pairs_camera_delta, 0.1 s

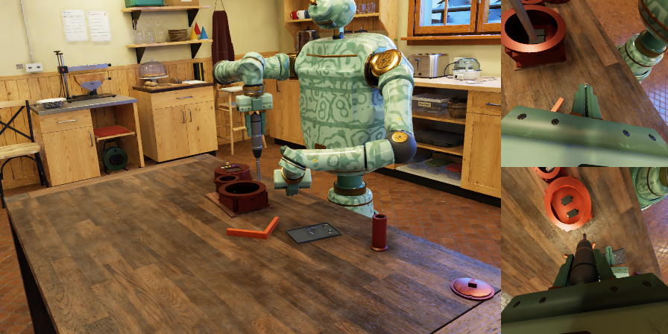R 18 -116 1494, 6 95 29, 97 -13 21, 36. L 129 81 1482, 2 46 89, 100 -3 0, 2. Base. Camera 615, -6 -96 -29

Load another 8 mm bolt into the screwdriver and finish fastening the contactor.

R: position x=+11 y=-4 z=-9 rotation rx=+0.0 ry=+0.0 rz=+0.0 grip=-10 | L: position x=-11 y=-4 z=+8 rotation rx=+9.7 ry=-16.0 rz=-2.8 grip=-1 | base forward=+0 left=+0 turn_left=+0.0
